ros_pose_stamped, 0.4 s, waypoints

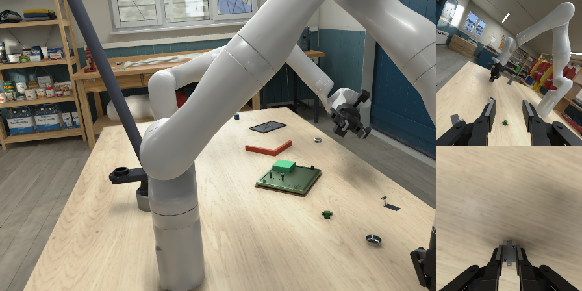R 475 -551 797, 0 1 -100, 33 -94 -1, 20. L 567 -65 940, -34 -94 0, -82 29 50, 44. Camera 71 -945 1265, 12 93 -34, 99 -16 -7
right_pose: {position: {x: 0.4747, y: -0.5506, z: 0.7973}, orientation: {x: -0.985, y: -0.170, z: -0.003, w: 0.005}}
right_gripper: {position: 0.0197}
left_pose: {position: {x: 0.5666, y: -0.0649, z: 0.9397}, orientation: {x: 0.543, y: -0.455, z: 0.243, w: 0.663}}
left_gripper: {position: 0.0438}

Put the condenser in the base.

right_pose: {position: {x: 0.4791, y: -0.5200, z: 0.8400}, orientation: {x: -0.990, y: -0.102, z: -0.039, w: 0.087}}
right_gripper: {position: 0.0116}
left_pose: {position: {x: 0.5558, y: -0.0953, z: 0.9399}, orientation: {x: 0.541, y: -0.457, z: 0.240, w: 0.664}}
